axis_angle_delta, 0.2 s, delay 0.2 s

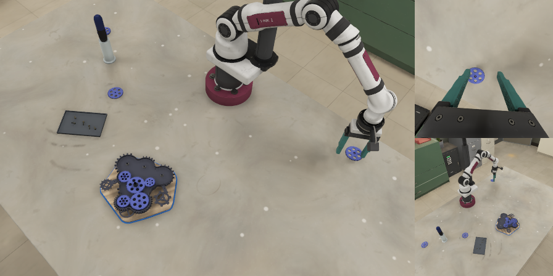R -30 477 45, 0 -1 -100, 52 -85 1, 64. Camera 731 574 1024, -42 -39 -82, -68 73 0

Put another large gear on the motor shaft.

position: -3.2 0.6 -1.1; rotation: 0.08 0.04 1.00 5.8; gripper: 6.6
